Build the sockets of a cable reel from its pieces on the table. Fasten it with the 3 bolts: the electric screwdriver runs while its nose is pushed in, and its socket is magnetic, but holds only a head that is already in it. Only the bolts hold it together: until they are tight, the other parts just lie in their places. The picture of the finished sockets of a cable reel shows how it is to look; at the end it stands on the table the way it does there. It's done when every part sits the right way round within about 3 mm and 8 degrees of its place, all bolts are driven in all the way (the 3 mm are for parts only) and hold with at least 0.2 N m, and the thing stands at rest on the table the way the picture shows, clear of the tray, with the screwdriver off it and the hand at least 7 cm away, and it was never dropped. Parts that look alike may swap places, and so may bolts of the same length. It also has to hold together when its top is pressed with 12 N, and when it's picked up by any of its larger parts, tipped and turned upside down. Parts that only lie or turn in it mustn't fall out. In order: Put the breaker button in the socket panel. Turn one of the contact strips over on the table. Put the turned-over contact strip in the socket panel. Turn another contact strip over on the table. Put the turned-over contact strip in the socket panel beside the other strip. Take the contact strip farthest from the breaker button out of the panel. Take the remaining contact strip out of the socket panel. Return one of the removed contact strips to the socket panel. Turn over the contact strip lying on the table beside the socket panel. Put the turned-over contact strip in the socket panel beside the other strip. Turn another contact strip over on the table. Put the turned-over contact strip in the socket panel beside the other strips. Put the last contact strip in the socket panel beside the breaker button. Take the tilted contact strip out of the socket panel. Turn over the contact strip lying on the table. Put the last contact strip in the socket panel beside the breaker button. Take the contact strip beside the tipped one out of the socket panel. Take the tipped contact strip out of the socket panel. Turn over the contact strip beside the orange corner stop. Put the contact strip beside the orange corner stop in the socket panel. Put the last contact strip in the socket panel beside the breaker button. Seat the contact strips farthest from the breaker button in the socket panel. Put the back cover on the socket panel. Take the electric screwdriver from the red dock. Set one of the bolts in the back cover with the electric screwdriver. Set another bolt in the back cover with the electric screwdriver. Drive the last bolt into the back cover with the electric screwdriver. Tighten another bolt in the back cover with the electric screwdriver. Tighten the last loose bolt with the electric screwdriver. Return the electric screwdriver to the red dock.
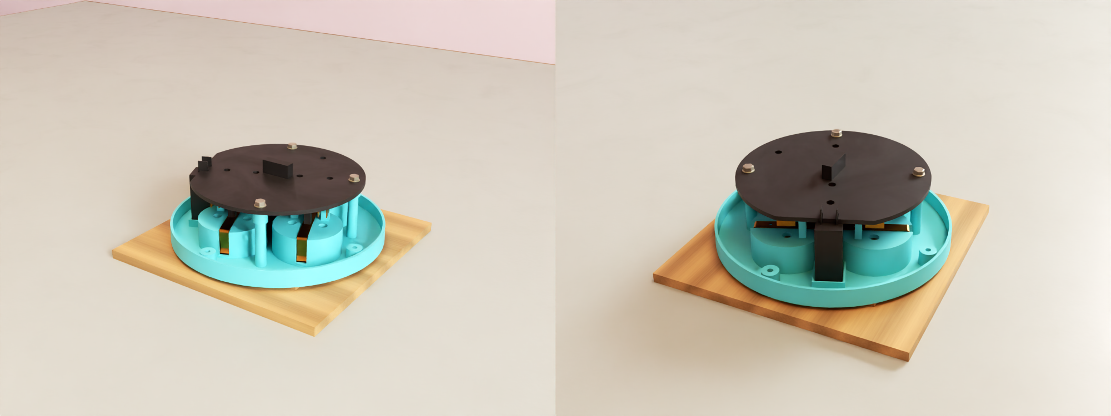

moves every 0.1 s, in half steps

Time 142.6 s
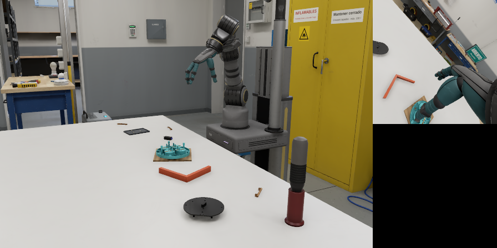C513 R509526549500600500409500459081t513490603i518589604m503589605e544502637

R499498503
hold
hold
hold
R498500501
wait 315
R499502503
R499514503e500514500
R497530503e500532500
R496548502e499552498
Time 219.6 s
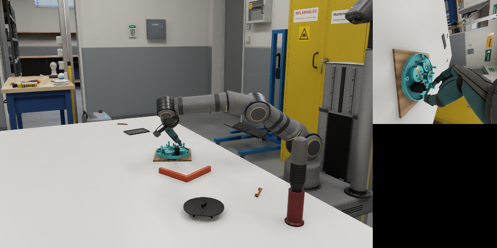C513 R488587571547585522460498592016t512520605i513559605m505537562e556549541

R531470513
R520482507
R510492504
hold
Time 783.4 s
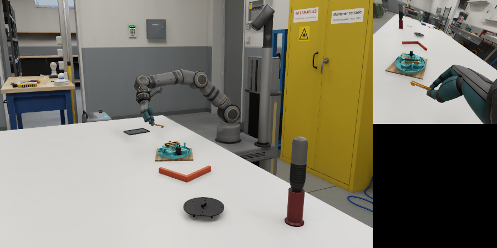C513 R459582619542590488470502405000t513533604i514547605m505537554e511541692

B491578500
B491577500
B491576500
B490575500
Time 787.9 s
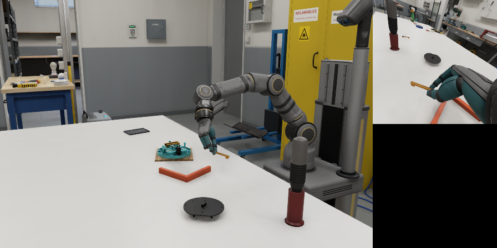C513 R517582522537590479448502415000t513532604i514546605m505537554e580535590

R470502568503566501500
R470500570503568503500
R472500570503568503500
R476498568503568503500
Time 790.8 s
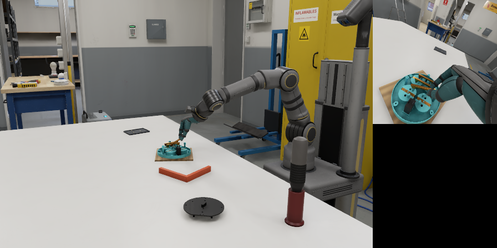C513 R490587581464592489461496592000t513533604i514547605m505537554e593529586

hold
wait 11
Rt501506498
hold
hold
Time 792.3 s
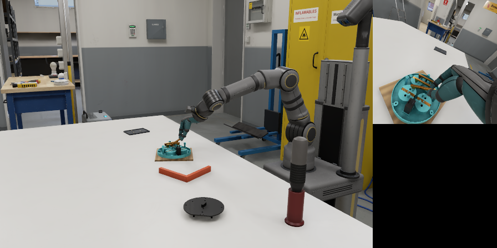C513 R490587581464592489461496592000t513533604i514547605m505537554e593529586

hold
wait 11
Ri501496499
R498504501497500508500
R501508502493500516500
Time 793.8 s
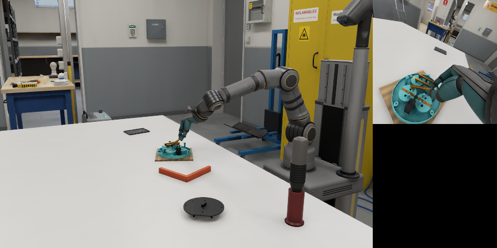C513 R490587581462592488461496592000t513533604i514547605m505537554e593529586

R501514502489500526500i500494498
R501520502487500531500
R500520500488500529500i501494498
R501520497490500519500
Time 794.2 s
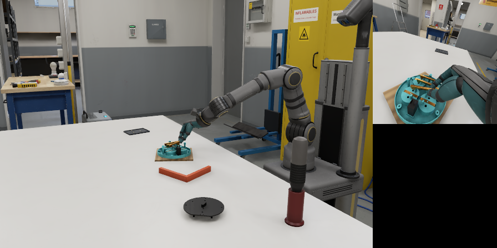C513 R490590581448583482462496592000t513533604i514547605m505537554e597527587

R499514498
R498512501499500498500
R499508503502500495500
hold
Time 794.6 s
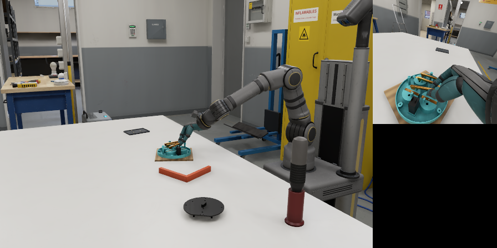C513 R490592581447583481462497592000t513533604i514547605m505537554e597527587

hold
hold
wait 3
Rt502505498
hold
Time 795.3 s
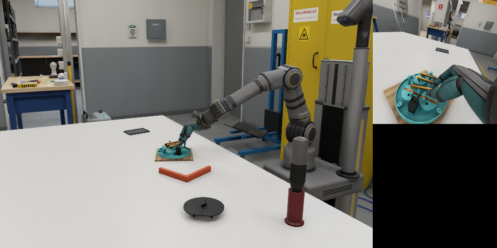C513 R490592581448583482462497592000t513533604i514547605m505537554e596527587

hold
hold
Rt500505498
hold
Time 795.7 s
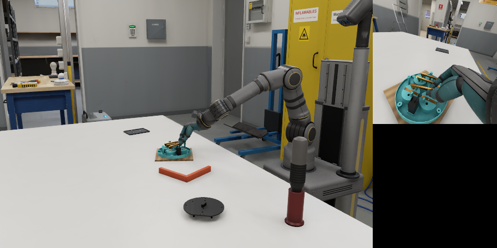C513 R490592581448583482462497592000t514533603i514547605m505537554e596527587

hold
Rt500505499
hold
hold
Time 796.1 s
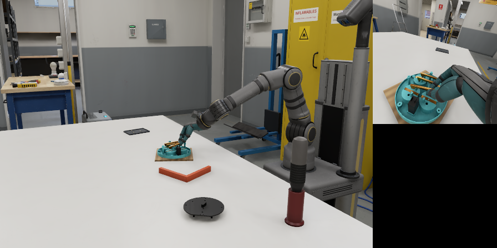C513 R490592581448583482462497592000t513533604i514547605m505537554e596527587

hold
hold
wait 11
R500500500505502507500
R501498497511504517500
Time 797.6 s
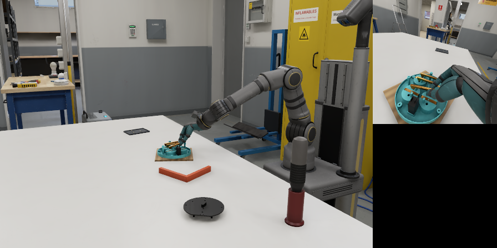C513 R490592581446582483463495593000t513533604i514547605m505537554e597527587

R500498496522500521500
R502500495530492520500
R500500496535488516500
R500500496537486511500
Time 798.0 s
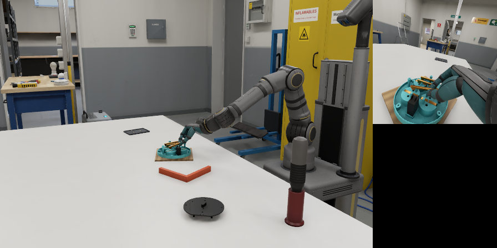C513 R490591581438578494461476589000t513533604i514547605m505537554e597528584

R500500496529490503500
R499500498520494496500
R499500498510500494500
R500502500507506495500
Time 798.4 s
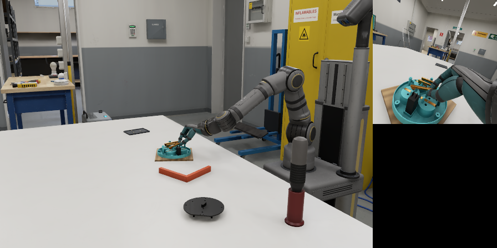C513 R490591580438579501458466584000t513533604i514547605m505537554e597528583

R500502500505512496500
R500500500503514497500
R498500501503516497500
R498502501504516498500
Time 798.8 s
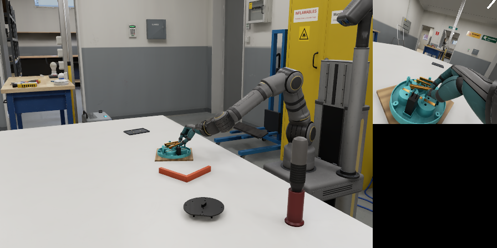C513 R490592581440580508464465586000t513533604i514547605m505537554e595530580

R497504499501516497500
R499502498497514497500
R498502501489514494500t501506498
R499500503483510490500
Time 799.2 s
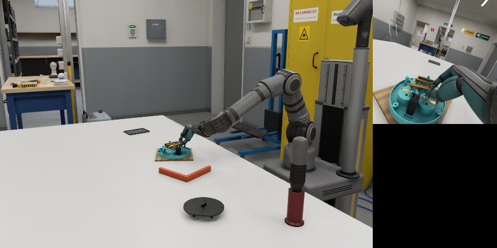C513 R490592580443581510471468590000t513533604i514547605m505537554e593531578

R498500505478510487500
R498498505472508485500
R499498503472510483500
R497498503474508485500
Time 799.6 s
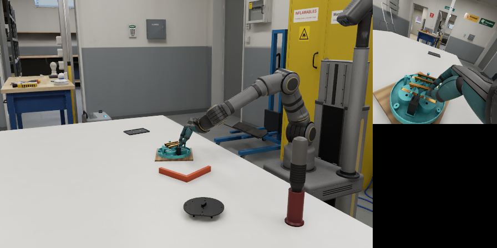C513 R490592581450587501474484595000t513533604i514547605m505537554e592531581

R497498503479508485500
R497498503481508484500
R497498503479506485500
R498500505479506485500
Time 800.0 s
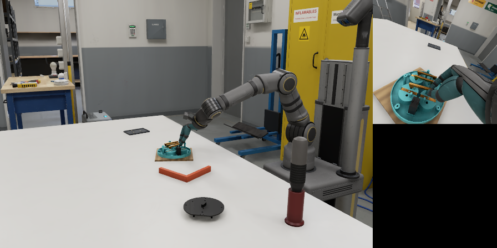C513 R490593581458590492477498597000t513533604i514547605m505537554e590531582

R497500503487498490500
R498500501507488497500t502505498
R501500497523480504500
R501500497534478510500
